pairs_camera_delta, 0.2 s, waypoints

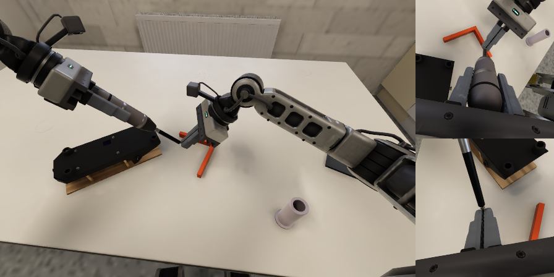R -56 11 479, -67 53 52, -12 -77 63, 2. L -178 -58 373, 65 43 63, 41 50 -76, 35. Base. Head -6 50. Camera 481, 0 -64 -77

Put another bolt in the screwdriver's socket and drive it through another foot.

R: position x=+0 y=+0 z=-1 rotation rx=+0.0 ry=-0.3 rz=+0.2 grip=-2 | L: position x=-6 y=-4 z=-7 rotation rx=-0.5 ry=+0.2 rz=-0.4 grip=-10 | base forward=+0 left=+0 turn_left=+0.0
